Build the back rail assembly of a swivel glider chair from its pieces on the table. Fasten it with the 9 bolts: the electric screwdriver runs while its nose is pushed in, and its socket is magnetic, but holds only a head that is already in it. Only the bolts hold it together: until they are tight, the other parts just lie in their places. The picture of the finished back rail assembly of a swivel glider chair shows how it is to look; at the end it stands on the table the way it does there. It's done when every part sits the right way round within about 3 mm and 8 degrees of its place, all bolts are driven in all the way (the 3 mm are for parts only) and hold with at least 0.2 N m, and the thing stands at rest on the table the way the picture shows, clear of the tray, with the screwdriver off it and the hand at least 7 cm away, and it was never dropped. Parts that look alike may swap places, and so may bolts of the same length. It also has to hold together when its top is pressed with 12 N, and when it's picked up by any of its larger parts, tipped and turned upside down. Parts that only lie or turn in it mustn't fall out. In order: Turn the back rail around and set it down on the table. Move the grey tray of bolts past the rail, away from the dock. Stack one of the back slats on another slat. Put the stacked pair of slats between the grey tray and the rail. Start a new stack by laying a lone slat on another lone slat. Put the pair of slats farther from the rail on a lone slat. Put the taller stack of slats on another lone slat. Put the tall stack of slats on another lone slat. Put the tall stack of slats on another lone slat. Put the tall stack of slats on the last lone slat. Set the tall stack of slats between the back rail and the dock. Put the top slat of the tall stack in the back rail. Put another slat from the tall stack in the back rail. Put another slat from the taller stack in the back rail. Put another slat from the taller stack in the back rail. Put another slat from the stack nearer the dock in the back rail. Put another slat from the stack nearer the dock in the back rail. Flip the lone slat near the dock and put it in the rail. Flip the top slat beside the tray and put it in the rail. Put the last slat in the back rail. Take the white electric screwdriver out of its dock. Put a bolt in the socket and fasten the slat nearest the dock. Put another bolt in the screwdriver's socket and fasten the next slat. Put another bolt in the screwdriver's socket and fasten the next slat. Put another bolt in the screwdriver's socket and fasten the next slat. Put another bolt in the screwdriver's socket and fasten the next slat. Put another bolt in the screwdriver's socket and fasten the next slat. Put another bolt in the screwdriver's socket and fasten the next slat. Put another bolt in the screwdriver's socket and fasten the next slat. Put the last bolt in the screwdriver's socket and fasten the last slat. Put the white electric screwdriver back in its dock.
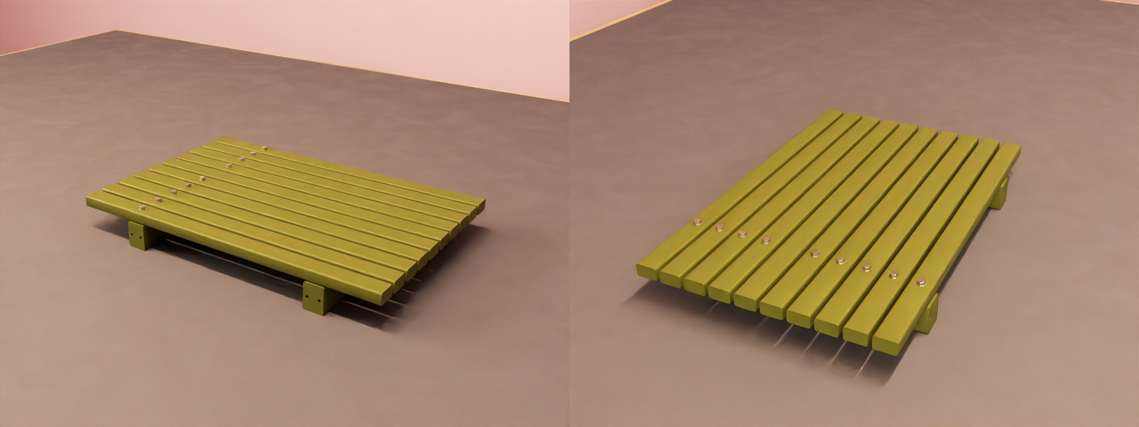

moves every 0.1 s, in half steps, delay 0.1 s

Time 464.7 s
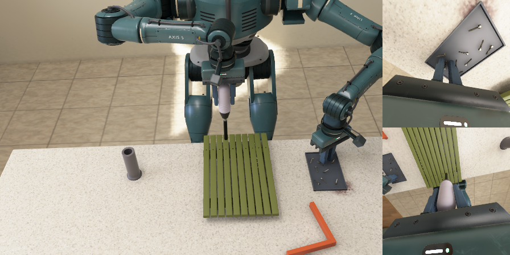C544 R505683472502600500400502502034e434631496 L581742466501600501413501451012e632677520

hold
hold
hold
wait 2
L500496500
